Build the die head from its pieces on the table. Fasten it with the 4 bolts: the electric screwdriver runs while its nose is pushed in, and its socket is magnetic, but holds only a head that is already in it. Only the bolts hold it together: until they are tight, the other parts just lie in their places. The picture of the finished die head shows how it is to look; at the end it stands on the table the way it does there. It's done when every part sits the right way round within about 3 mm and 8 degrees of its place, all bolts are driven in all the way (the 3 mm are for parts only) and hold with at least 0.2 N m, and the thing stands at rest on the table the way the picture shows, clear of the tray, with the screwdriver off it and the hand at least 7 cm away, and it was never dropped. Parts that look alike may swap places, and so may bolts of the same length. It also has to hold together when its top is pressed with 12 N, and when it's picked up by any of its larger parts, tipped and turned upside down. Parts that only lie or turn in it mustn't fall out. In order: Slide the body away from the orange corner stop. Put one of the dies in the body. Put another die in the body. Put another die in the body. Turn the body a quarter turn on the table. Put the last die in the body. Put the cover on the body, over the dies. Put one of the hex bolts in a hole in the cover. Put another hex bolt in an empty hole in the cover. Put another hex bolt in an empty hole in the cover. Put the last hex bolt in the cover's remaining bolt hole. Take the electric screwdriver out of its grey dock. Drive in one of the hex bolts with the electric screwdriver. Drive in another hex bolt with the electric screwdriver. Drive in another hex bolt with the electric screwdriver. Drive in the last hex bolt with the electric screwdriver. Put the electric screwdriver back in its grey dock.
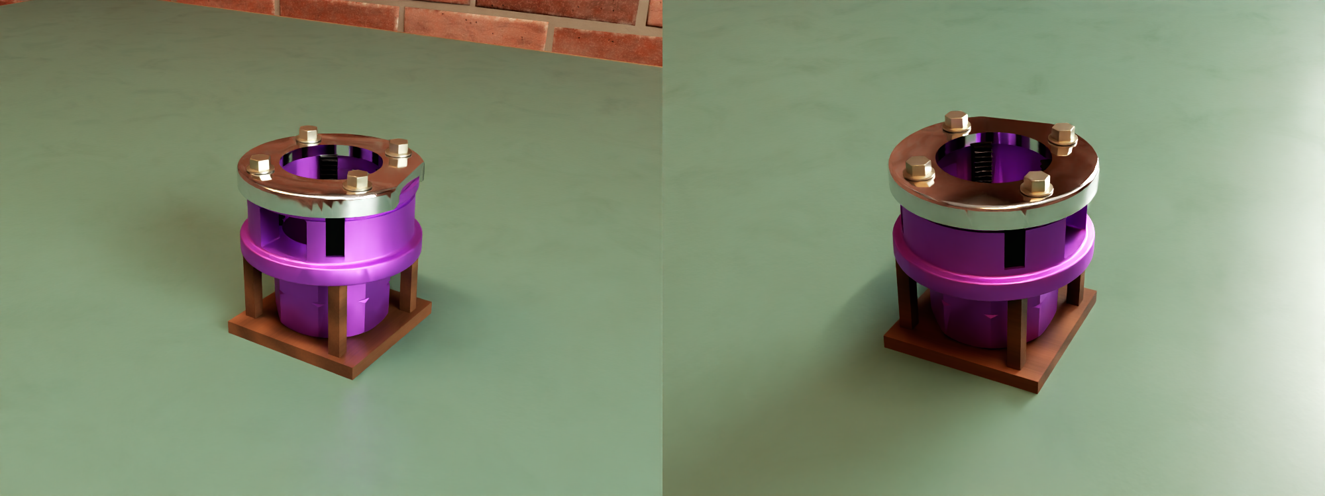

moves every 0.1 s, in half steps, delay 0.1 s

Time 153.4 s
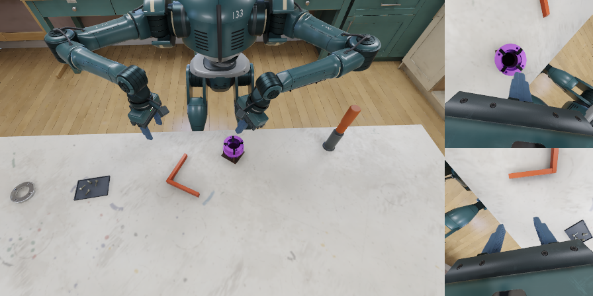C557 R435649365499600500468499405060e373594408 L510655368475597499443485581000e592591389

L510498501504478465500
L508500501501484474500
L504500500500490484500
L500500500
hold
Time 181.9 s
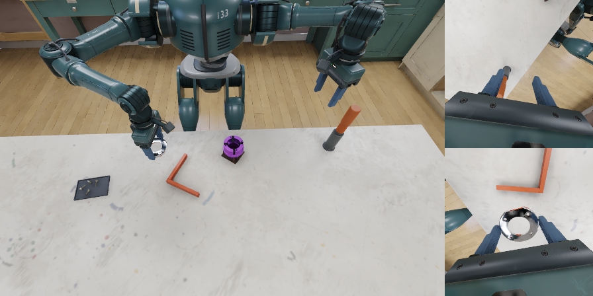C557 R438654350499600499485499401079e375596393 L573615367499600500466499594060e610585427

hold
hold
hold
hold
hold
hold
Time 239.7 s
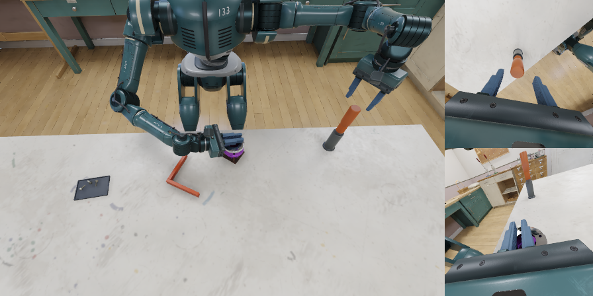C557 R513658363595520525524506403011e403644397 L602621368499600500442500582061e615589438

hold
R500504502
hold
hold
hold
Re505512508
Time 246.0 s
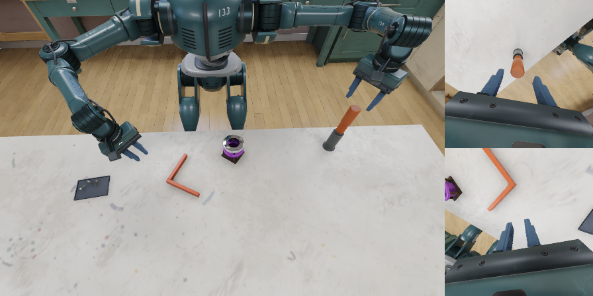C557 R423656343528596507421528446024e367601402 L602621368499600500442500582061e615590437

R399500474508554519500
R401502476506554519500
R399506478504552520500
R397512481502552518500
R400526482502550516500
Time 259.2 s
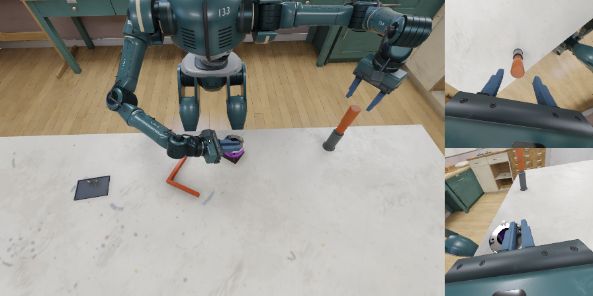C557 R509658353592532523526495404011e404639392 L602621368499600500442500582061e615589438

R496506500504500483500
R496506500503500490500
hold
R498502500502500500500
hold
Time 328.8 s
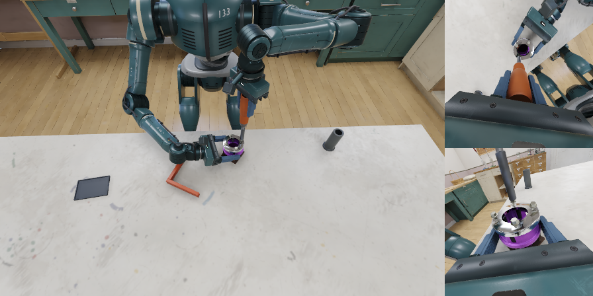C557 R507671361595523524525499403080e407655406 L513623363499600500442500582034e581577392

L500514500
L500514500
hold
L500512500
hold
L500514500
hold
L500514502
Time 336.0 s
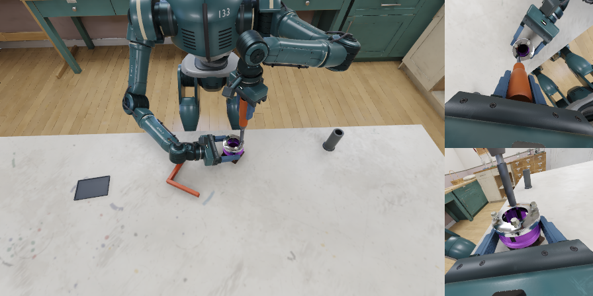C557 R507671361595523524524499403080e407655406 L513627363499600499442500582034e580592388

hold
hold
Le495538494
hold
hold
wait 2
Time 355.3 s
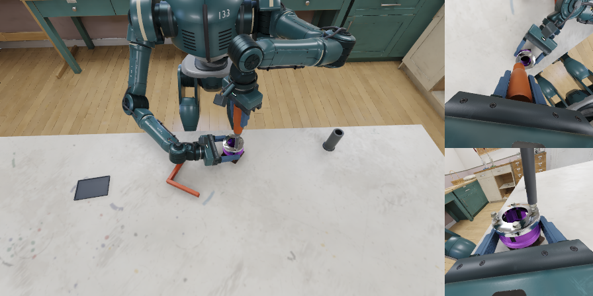C557 R507671361595522524525499403080e407656405 L508624353499600500442500582034e573587385

L500512500
L500514500
L502514500
L500510500
L500512500
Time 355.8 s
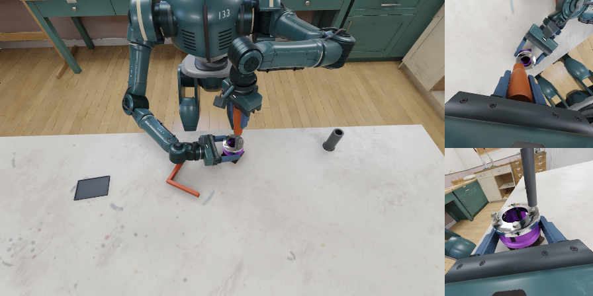C557 R507671361594522524525499403080e407656405 L508625353499600500442500582034e573587385

L502512500
L502512500
L502514500
L504514502
L504514502
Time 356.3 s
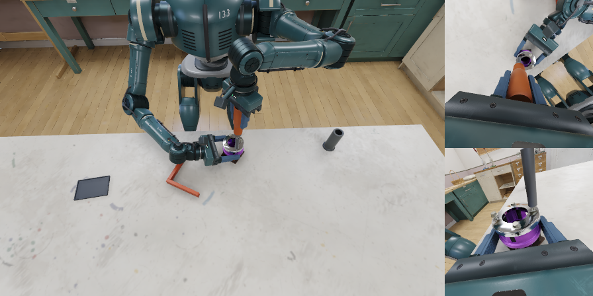C557 R507671361594523524525499403080e407656405 L508625353499600500442499582034e573588385

hold
L504514502
L504516502
hold
hold
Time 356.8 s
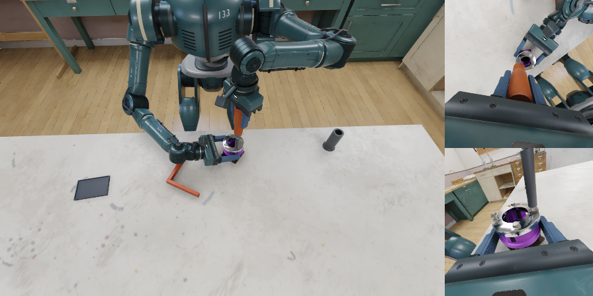C557 R507671361594523524525499403080e407656405 L508626354498600499442499582034e574588385

hold
hold
hold
hold
hold
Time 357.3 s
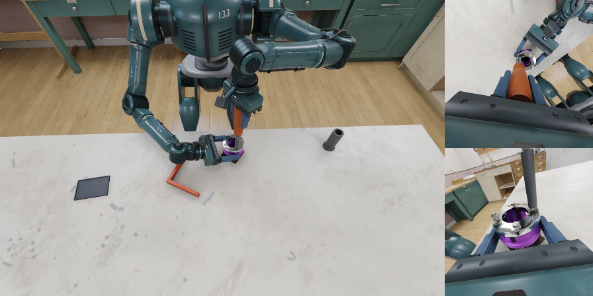C557 R507671361594523524525499403080e407656405 L508626354498600499442499582034e574588385

L502514500
L502516500
hold
hold
hold
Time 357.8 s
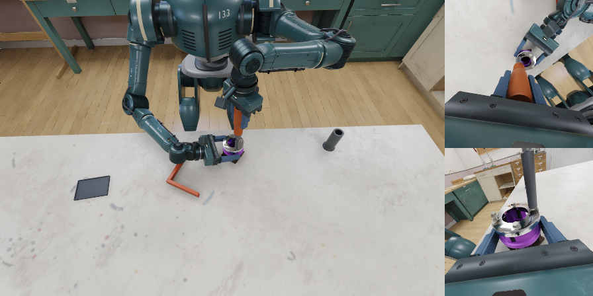C557 R507671361594523524525499403080e407656405 L508626354498600500442499582034e574588385

hold
hold
hold
L504514500
hold
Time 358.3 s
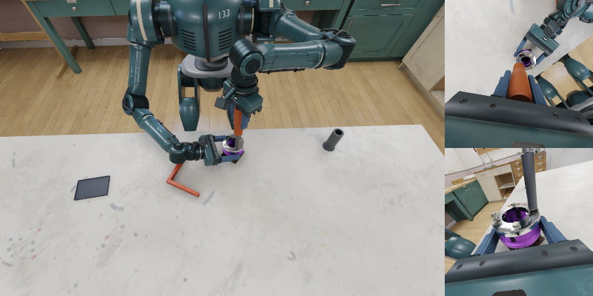C557 R507671361594523524525499403080e407656405 L508626354498600500442499582034e574588385

L502516500
hold
hold
hold
hold
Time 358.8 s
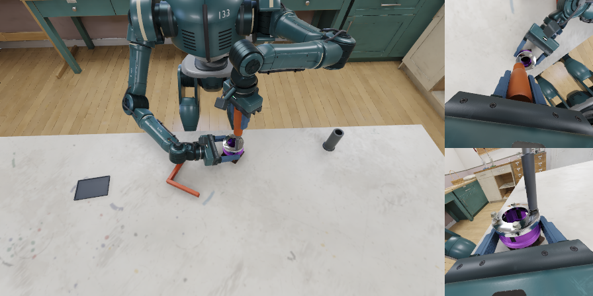C557 R507671361594523524525499403080e407656405 L508627354499600500442499582034e574588385

hold
hold
hold
L504514500
hold
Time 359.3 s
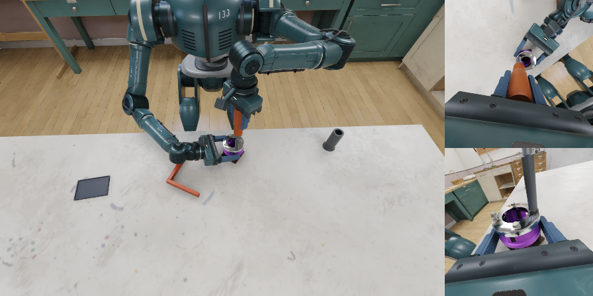C557 R507671361594523524525499403080e407656405 L508627354498600500442499582034e574588385

hold
hold
hold
Le493546493
hold
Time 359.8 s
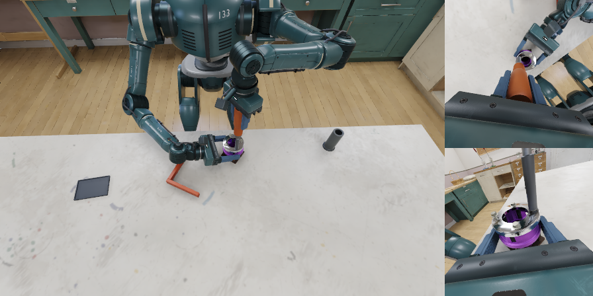C557 R507671361595523524524499403080e407656405 L508627354498600500442499582034e574588385

hold
hold
hold
L502510500
L502494500e500482500
L500474500e500460502
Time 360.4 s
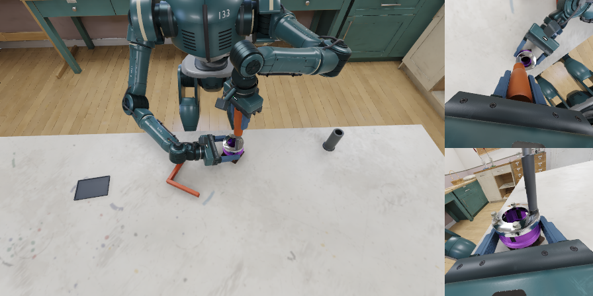C557 R507671361595523524524499403080e407656405 L508627354498600500442499582034e573594384

L497466508e498452504
L494460519e499452506
L487474532e503458510
L486490542e507466511
L485498548
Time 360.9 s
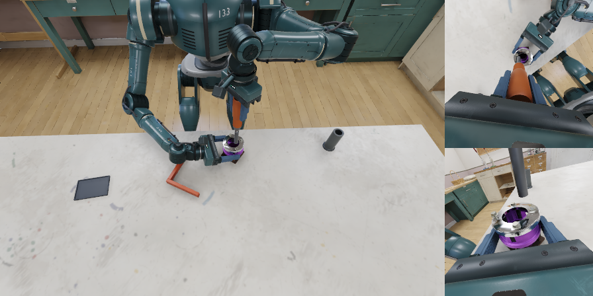C557 R507671361594522524525499403080e407655406 L507620357499600500442500582034e573582386

L487498548
L489504533
L494508517
L497508508
L499506506
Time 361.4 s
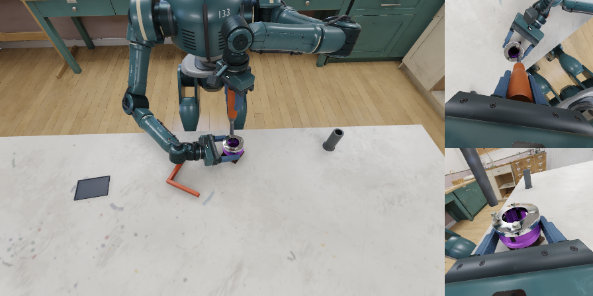C557 R507671361594522524525499403080e407655405 L504621367499600500442500582034e574580387

L498504504
hold
L498500502
hold
hold
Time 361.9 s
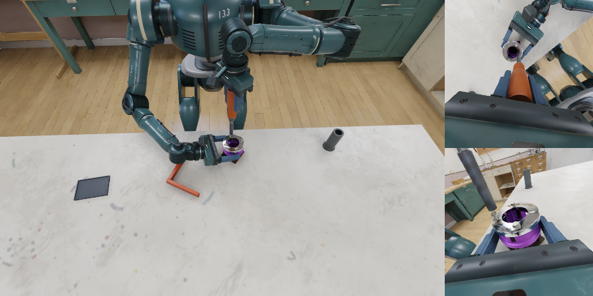C557 R507671361594522524525499403080e407655405 L503622368499600500442500582034e574581387

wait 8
L500500500
L500506500
L500510500
L500512500
L500514502
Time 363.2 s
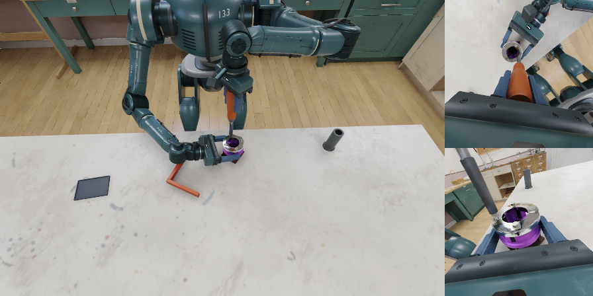C557 R507671361594523524525499403080e407655405 L503623368499600500442500582034e574582387

L500514502
hold
L502512500
hold
L500512500
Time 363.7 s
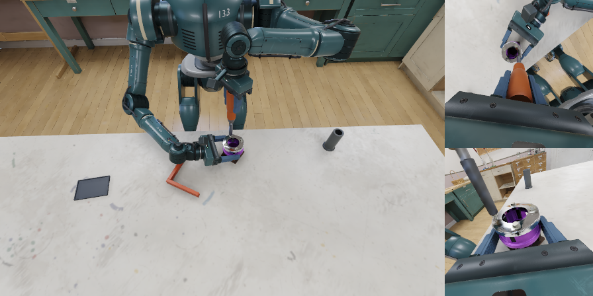C557 R507671361594523524525499403080e407655405 L503625368499600500442500582034e575583387

L500510500
L500512500
L500512500
L500512500
L500512500
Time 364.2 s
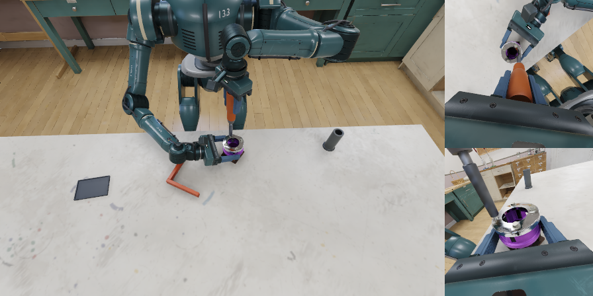C557 R507671361594523524525499403080e407655405 L503625368499600500442500582034e574583386

L502514500
hold
L500514500
L500514500
hold
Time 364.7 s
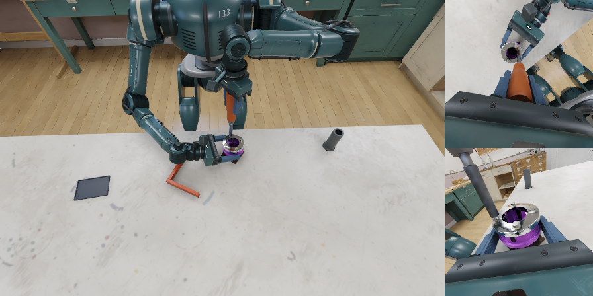C557 R507671361594523524525499403080e407655405 L503626368499600500442500582034e574583386

hold
L500514500
hold
L500514500
hold
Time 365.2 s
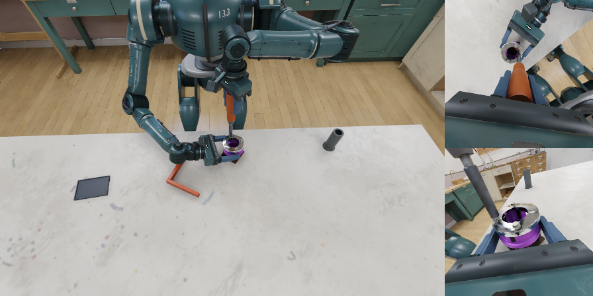C557 R507671361594523524525499403080e407655405 L503626368499600500442500582034e574583386

L502514500
hold
L500514500
L500514500
hold
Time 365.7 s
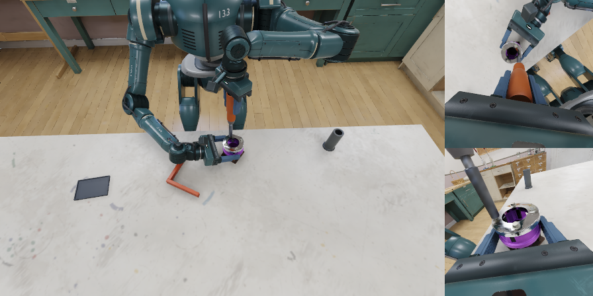C557 R507671361594523524525499403080e407655405 L503626368499600500442500582034e574583386

L502514500
hold
L500516500
L500514500
hold
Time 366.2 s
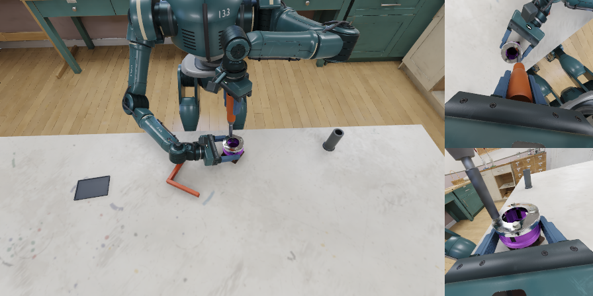C557 R507671361594523524525499403080e407655405 L503626368499600500442500582034e575583386

hold
L502514500
hold
L500514500
L500514500
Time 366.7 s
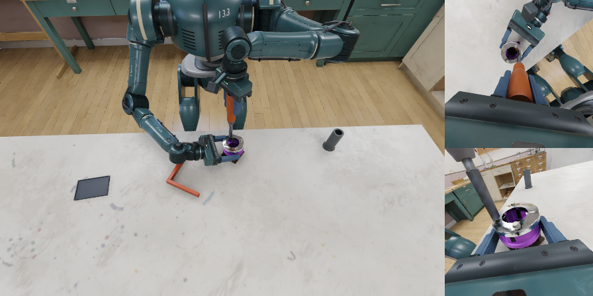C557 R507671361594523524525499403080e407655405 L503627368499600500442499582034e575584386

hold
L500514500
hold
L500516500
hold
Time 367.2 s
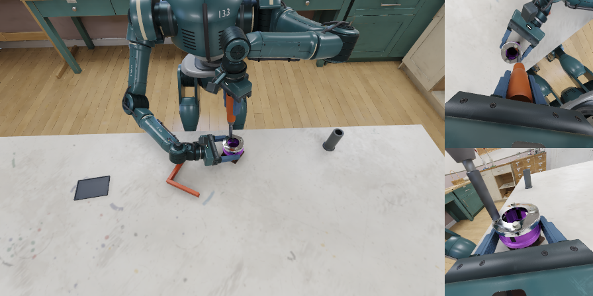C557 R507671361594523524525499403080e407655405 L503627368499600500442500582034e574584386

hold
hold
hold
hold
Le491578487
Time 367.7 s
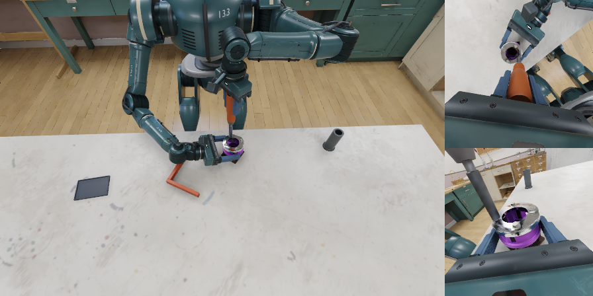C557 R507671361594523524525499403080e407655405 L503627368499600500442500582034e574584386

Re500498500
Le498534496
Re504492500 L502514500
Le502512500
hold
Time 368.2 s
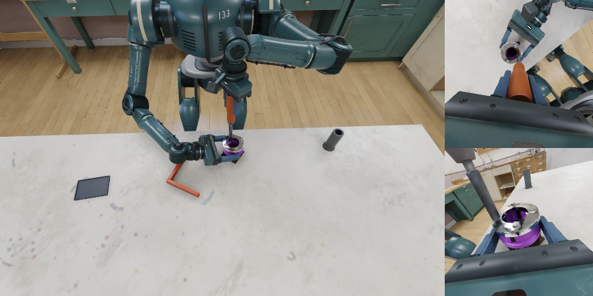C557 R507671361594523524525499403080e407656405 L503627368499600500442500582034e573592385

hold
hold
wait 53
R500500500500498500520
L500494500e502480502
L502468500e505448508
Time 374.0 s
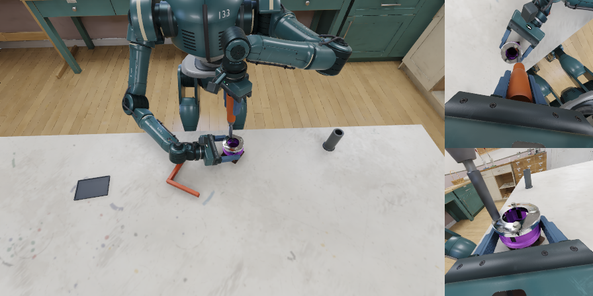C557 R507671361594523524525499403086e407656405 L503627368499600500442500582034e573593384

L524452499e522430522
L554444498e544434538
L580460500
L597486500
L603498501
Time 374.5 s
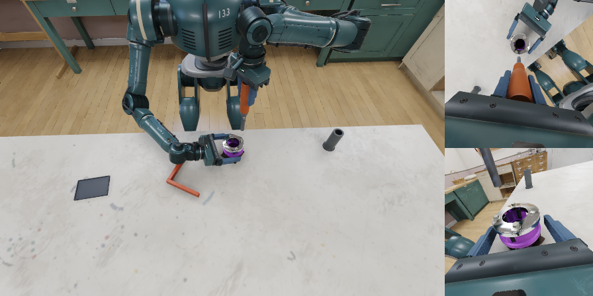C557 R507671361594523525525499403100e407655405 L516616368499600500442499582034e582579392

R500498500500502500505 L605498503
R484492498500500502500 L605496503e565512566
R465484492498500504500 L602496499
R454476487499500506500 L602498497
R453470489499500508500 L604500497
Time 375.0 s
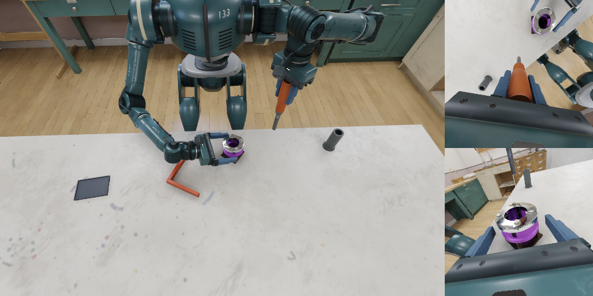C557 R501667359594525524525499403105e402653405 L548616368499600500442499582034e603585412

R453464489497500510500 L604500497
R455458489497500510500 L602500495
R459454490497498510503 L602500495
R463452490497498512500 L602500497
R465450492495500515500 L602502499e519506548
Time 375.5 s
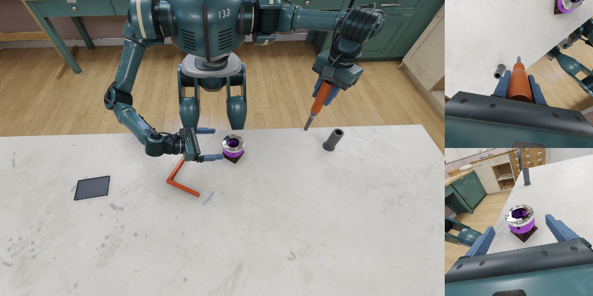C557 R490657356591535524525499403108e394647402 L574617367499600500442499582034e610589424

R467452491495500515496 L599502504
R469452491495500515500 L591498505
R471454491497500514500 L581498504
R475460493497500510500 L562498501
R479468494497500508500 L544498499
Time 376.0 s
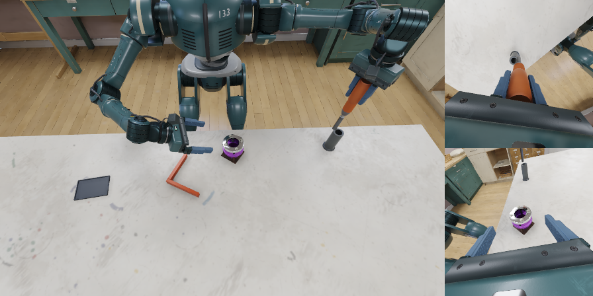C557 R482644354585548522525499403104e387636398 L599617368499600500442499582034e614591434

R486480497 L526498497
R494492499500500502500
hold
hold
hold
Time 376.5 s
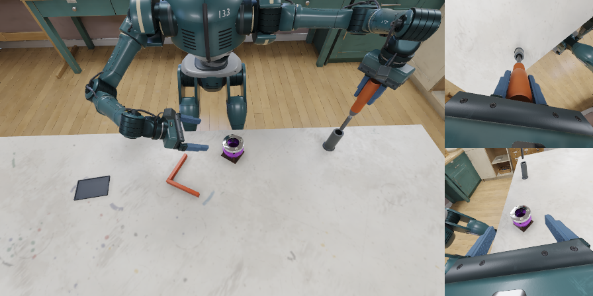C557 R479640353584550521525499403104e386633397 L603617367499600500442500582034e615591435

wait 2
L500514500
L502532502
L504546504
L502552504
L500552502
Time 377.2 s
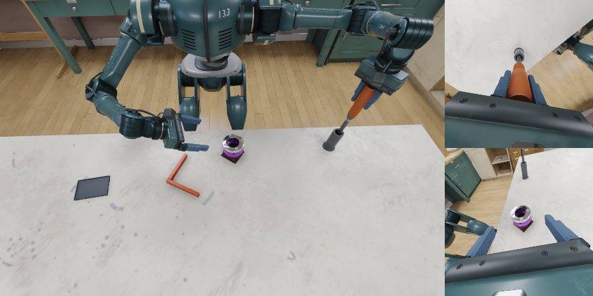C557 R479640353584550521525499403104e386633397 L604624368499600500442500582034e615593437

L500550502
L498550502
L498548500
L500536498
L500524500
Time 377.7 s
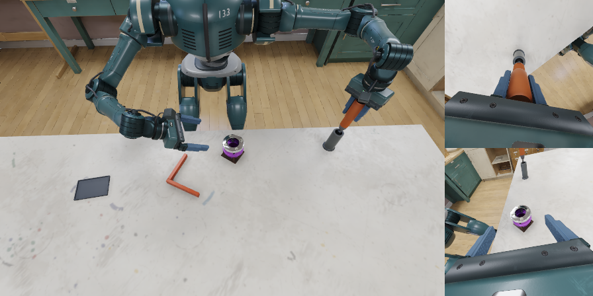C557 R479640354584550521525499403104e386633397 L604638368499600500442500582034e616595441

L498516500
L500510500
L500508500
L500508500
hold
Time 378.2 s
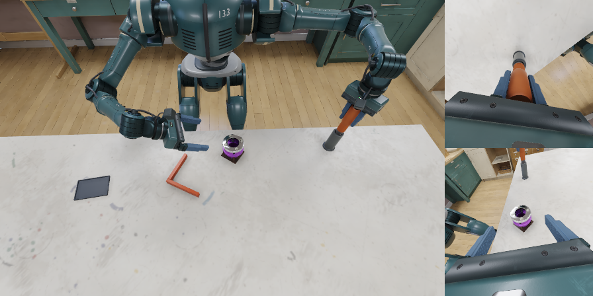C557 R479640353584550521525499403104e386633397 L603643368499600500442500582034e616596441

hold
hold
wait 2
L502500500500498498522
hold
hold
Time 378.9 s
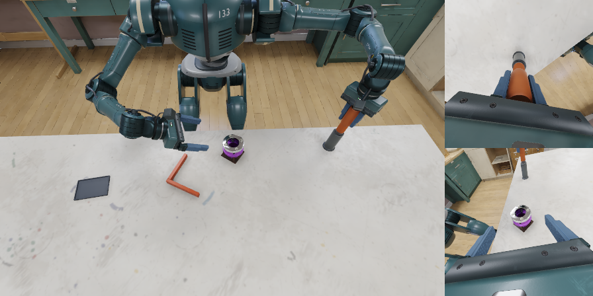C557 R479640354584550521525499403104e386633397 L604644368499600499442500581043e616596441

hold
hold
hold
hold
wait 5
L500492502
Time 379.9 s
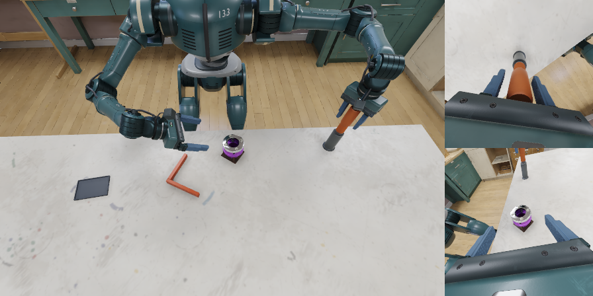C557 R479640354584550521525499403104e386633397 L603644368499600499442500581056e616596441

L502472504
L505450506
L502434502
L500430500
L498436500
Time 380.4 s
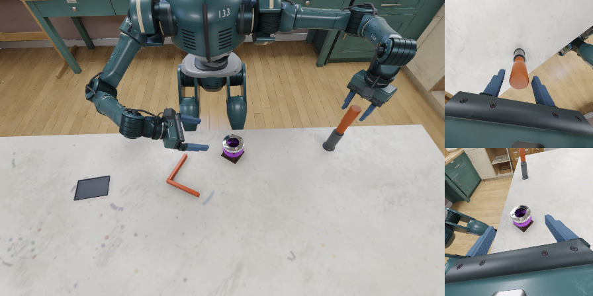C557 R479640354584550521525499403104e386633397 L604632369499600499442500581056e616595441

L500446500
L502456498e497486488
L500472498
L500486500
hold
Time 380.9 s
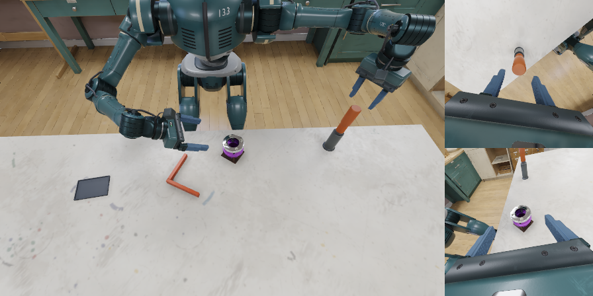C557 R479640354584550521525499403104e386632397 L604620368499600499442500581056e615592437

hold
hold
hold
hold
hold
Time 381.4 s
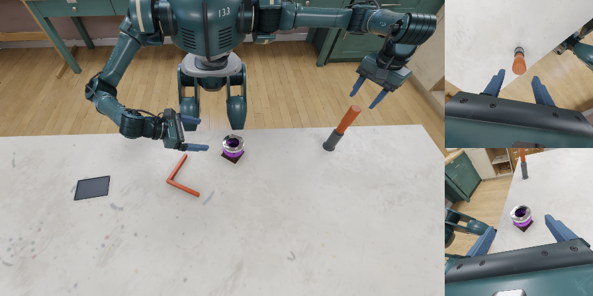C557 R479640354584550521525499403104e386632397 L604620368499600499442500581056e615592437

hold
hold
hold
hold
hold
